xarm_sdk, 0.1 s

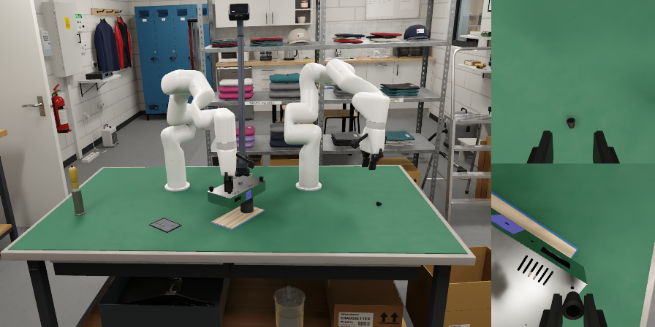R 516 -6 192, 0 1 -100, 100 0 0, 19. L 314 565 208, 6 -12 -99, -88 -48 0, 36. Camera 2058 201 797, -94 -9 -32, -8 100 -3
right.set_servo_cartesian([516.1, -6.0, 192.3, 179.9, -0.4, 90.2])
right.set_gripper_position(179)
left.set_servo_cartesian([313.8, 564.9, 207.6, 179.9, -7.5, -61.4])
left.set_gripper_position(339)

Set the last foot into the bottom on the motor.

right.set_servo_cartesian([515.4, -5.7, 184.5, 180.0, -0.4, 90.2])
right.set_gripper_position(97)
left.set_servo_cartesian([304.6, 588.4, 174.2, 179.9, 1.7, -58.8])
